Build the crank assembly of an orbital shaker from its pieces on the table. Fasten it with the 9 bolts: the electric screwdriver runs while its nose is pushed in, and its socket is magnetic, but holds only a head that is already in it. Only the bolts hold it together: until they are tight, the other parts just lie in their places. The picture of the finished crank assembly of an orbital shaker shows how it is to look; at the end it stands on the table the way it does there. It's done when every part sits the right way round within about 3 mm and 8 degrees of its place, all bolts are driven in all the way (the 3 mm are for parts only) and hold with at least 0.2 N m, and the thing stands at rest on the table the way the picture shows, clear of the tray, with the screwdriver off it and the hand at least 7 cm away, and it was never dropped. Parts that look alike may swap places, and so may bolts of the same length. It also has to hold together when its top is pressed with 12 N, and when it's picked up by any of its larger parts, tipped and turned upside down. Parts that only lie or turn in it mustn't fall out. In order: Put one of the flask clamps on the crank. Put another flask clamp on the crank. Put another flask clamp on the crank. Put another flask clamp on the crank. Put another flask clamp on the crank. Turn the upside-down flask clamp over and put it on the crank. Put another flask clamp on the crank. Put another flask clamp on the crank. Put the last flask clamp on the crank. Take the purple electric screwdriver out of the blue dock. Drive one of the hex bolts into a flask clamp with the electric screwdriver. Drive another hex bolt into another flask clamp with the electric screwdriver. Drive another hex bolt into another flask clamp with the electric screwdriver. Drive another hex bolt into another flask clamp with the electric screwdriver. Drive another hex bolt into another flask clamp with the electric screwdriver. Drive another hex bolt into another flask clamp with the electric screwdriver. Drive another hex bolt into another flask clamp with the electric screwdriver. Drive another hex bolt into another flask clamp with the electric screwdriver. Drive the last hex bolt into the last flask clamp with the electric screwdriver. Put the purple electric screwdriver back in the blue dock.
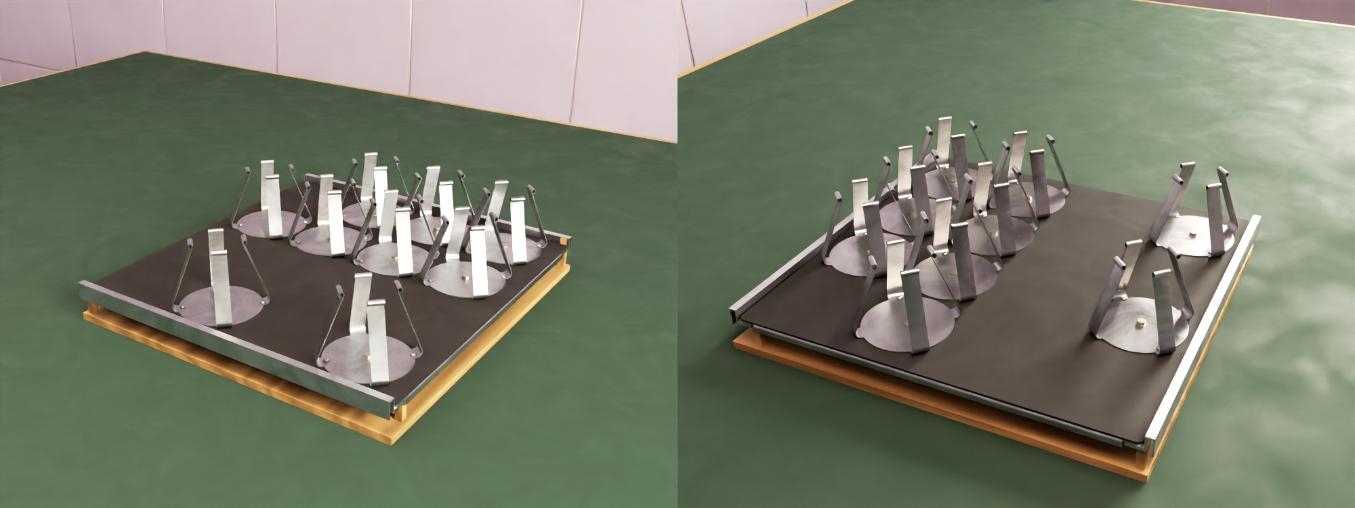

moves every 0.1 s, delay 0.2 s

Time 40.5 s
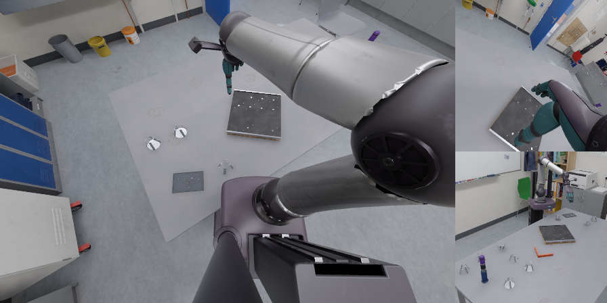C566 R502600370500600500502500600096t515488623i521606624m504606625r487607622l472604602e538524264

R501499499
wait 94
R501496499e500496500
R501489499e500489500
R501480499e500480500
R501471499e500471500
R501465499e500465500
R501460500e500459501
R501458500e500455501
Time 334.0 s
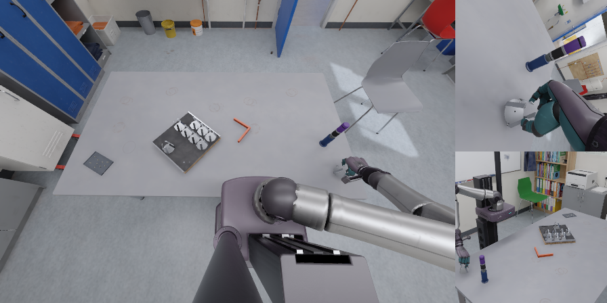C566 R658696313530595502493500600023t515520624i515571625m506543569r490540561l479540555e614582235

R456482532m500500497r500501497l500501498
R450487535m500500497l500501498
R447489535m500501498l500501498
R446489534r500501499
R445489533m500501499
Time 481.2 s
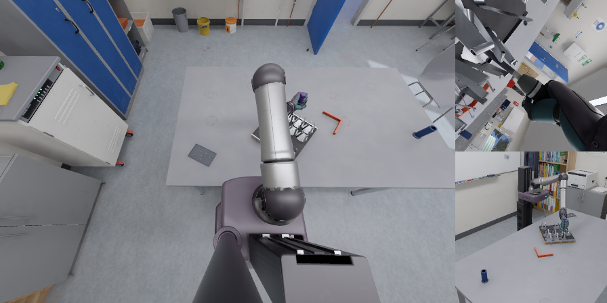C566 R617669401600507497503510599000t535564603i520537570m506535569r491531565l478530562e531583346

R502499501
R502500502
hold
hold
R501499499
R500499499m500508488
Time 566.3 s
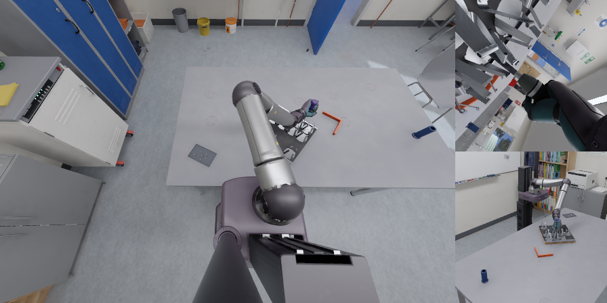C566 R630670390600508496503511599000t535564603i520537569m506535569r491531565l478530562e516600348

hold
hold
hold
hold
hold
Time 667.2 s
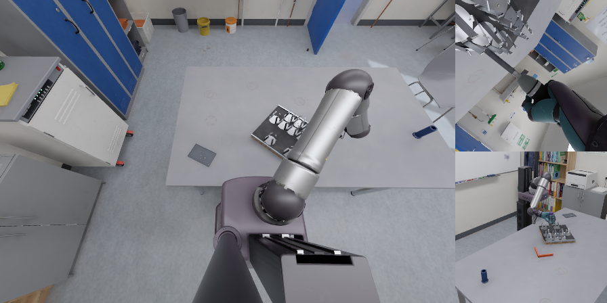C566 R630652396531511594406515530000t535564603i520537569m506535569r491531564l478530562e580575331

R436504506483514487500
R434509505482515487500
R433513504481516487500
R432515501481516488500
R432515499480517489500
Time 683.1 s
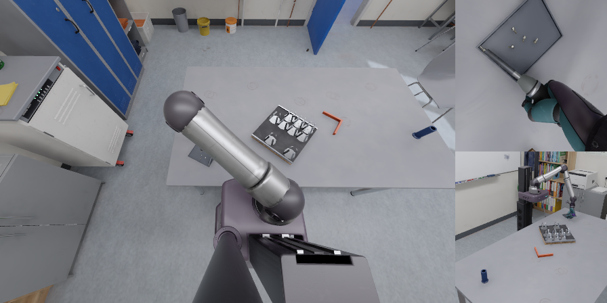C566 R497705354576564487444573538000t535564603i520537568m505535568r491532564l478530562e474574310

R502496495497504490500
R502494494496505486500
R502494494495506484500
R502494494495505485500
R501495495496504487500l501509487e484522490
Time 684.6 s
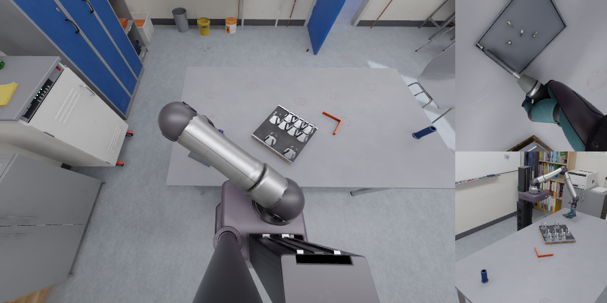C566 R499703354583552479458582538000t535564603i520537569m505535568r491532564l479530562e470580307

hold
hold
hold
Rr499510491l500509487
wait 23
Rr499510490
hold
hold
hold
hold
hold
hold
hold
hold
hold
hold
hold
hold
Rr499510491
hold
hold
hold
R500499499
R498500498500499501500
R496501497
R495502495
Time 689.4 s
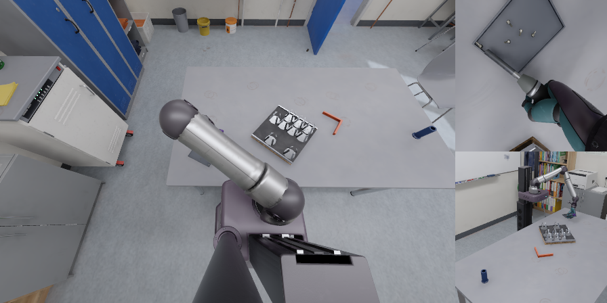C566 R499703355582554480456581538000t535564603i520537569m505535568r491532564l478530562e470579308

R496502495501499500500
R498501495r498510491
R499500496
R499500497500499501500l500509487
R497499499500497500500r499510491
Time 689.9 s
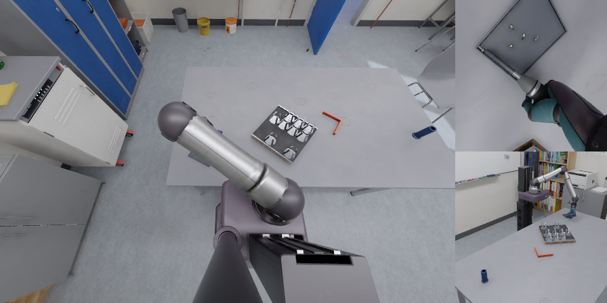C566 R497704353582554482455581537000t535564603i520537568m505535568r491532564l478530562e469579307

R494499503501493500500
R490499505501490500500
R488499506501488500500
R486499506501488500500
R486499505501488500500
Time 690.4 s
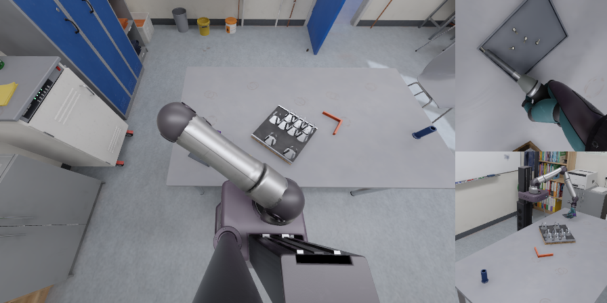C566 R495704354583554486453581534000t535564603i520537568m505535568r491532564l478530562e469579306

R486499505501488500500
R486500505501487500500
R485500504501487501500
R484500504501487501500
R484499503501488501500
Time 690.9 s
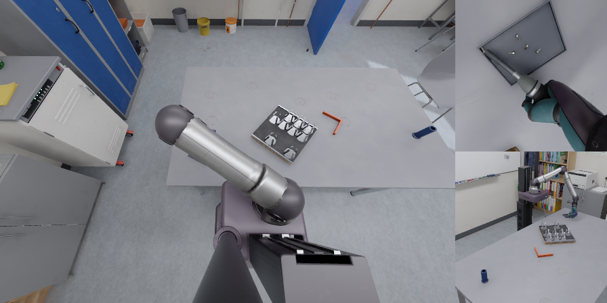C566 R490704357584554500448582526000t535564603i520537568m505535568r491532564l478530562e468580305

R484499503501488500500
R486497503501489500500
R489496504501492500500
R493494505
R497493507
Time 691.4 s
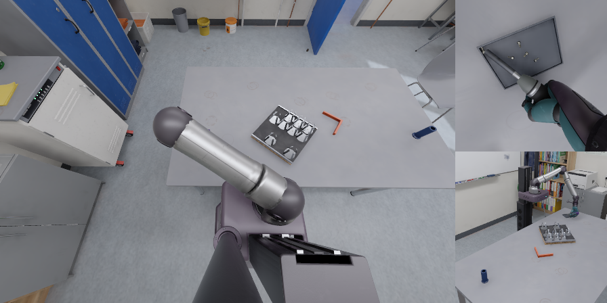C566 R484704360583554514444581516000t535564603i520537569m505535568r491532564l478530562e467580303

R500493507
Rr500510491
hold
Rl500509486
Rr499510491
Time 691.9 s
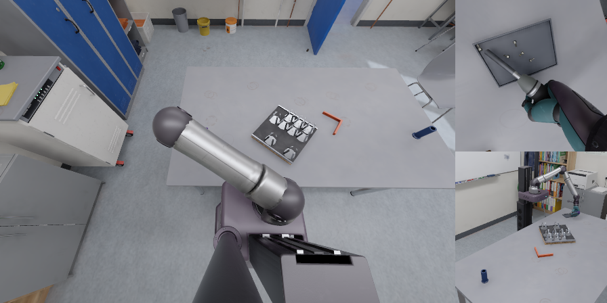C566 R482702363583553518444581515000t535564603i520537569m505535568r491532564l478530562e467579303

hold
hold
hold
hold
hold
hold
hold
hold
Rr498510491
hold
hold
hold
hold
Rr499510491
Ri501507489
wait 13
Rl501509487
hold
hold
hold
hold
hold
hold
Rr500510491
hold
hold
Rr499510491
Ri501507488
hold
Rl500509487
hold
hold
R504499498500501502500
R507500497500504503500r498510491
R511500496500507505500
R514501495500509506500
R516501494501510507500
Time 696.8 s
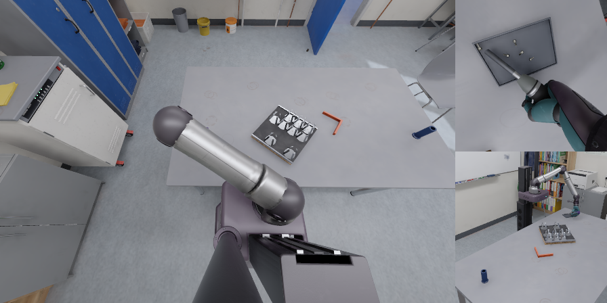C566 R483702363582554517443581516000t535564603i520537569m506535568r491532564l478530562e468579303

R517501493501510508500
R517501493501511508500
R517501493500511508500
R517502493500511507500r499510491
R516502494501511507500
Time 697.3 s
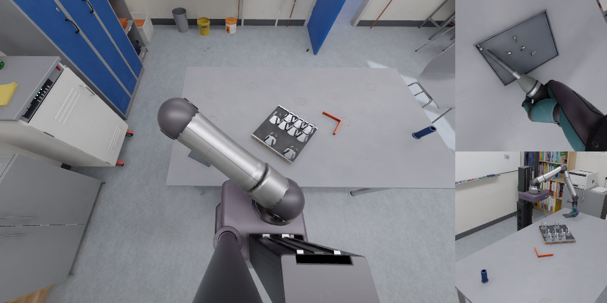C566 R488703360579561507439575525000t535564603i520537569m505535568r491532564l478530562e472575307

R514502493501510506500
R512503493501508506500
R508503493500505504500
R505504494500503503500i500507488
R501503495
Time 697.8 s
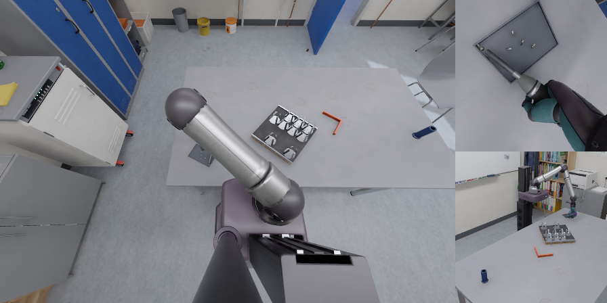C566 R494705357574568497437570534000t535564603i520537569m506535568r491532564l478530562e476572311

R500502495
R500500495
R501500496500500499500
R502498496500502496500
R503497496498503491500
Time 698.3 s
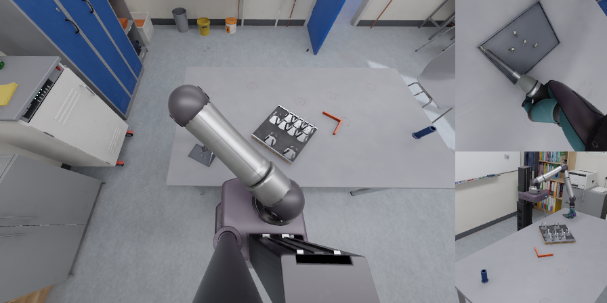C566 R494707355572570494436568536000t535564603i520537568m505535568r491532564l478531562e477572312

R503496495497505488500e476519480
R503495495496505485500
R502495495497505485500i501507488
R501495495497504487500
R501496496499503491500
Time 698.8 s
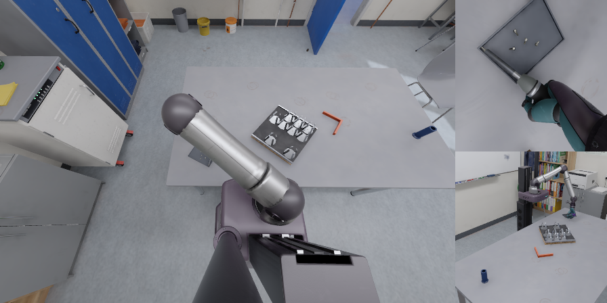C566 R496705354578561488446576536000t535564603i520537568m505535568r491532564l478531562e472576308

R501496498
R501496502
R502495506501499500500
R503495509502499502500
R503494509502498503500
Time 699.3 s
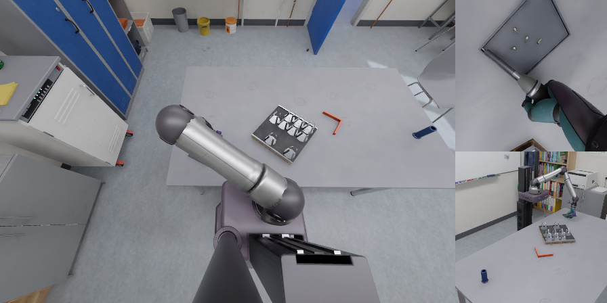C566 R496703353584551482457583535000t535564603i520537568m505535568r491532564l478531562e468580305

R502495506502499503500
hold
R501498501
hold
Rr500510491
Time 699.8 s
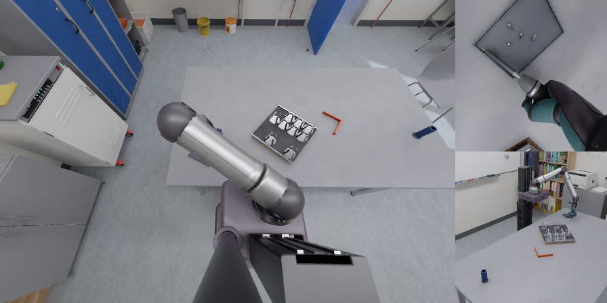C566 R497702356583553485455582536000t535564603i520537568m505535568r491532564l478530562e469579306

Rl500508486
hold
Rr499510491
hold
hold
hold
hold
Rl500509487
hold
hold
hold
Rr498510491
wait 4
Rr499510491l501509487
hold
Ri501508489
hold
hold
hold
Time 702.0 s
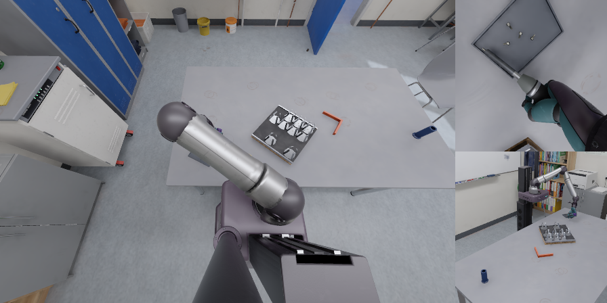C566 R497702356583553485455581536000t535564603i520537569m505535568r491532564l478530562e469579306

hold
hold
hold
hold
Ri501507488
Rl500509487
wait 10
Rr500510491
hold
hold
Rr499510491
R501497499
R502492500500499501500
R506486503
R514477510501496501500
R524472517502494501500
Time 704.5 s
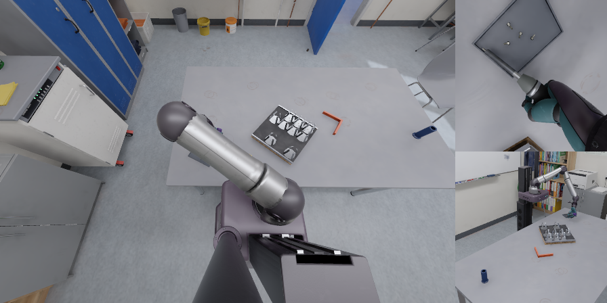C566 R497701356583553485454581536000t535564603i520537569m506535568r491532564l478530562e469578306

R533469525503491500500
R540470530503490500500r498510491
R545472532504489500500
R548473532506488500500
R549475529507487500500
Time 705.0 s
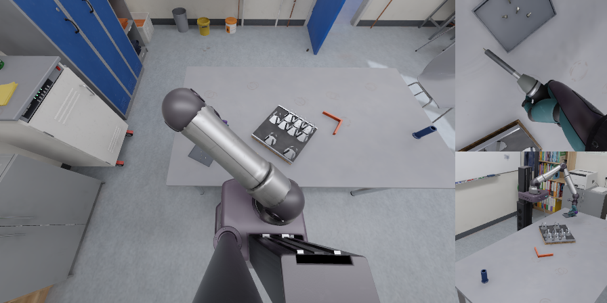C566 R508690365584553495451581533000t535564603i520537569m506535568r491532564l478530562e475570308

R550475527509487500500i500507488
R552475525510487500500
R554474524511487501500r499510491
R556473523511487501500
R557473521512487502500
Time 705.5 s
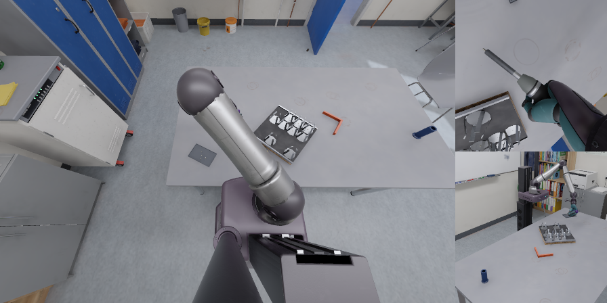C566 R528681378584552516446577533000t535564603i520537569m505535568r491532564l478530562e486561312

R557473518514487502500
R557474514515486503500
R557474510516486504500
R559475508516486505500i501507488
R562475506517486505500
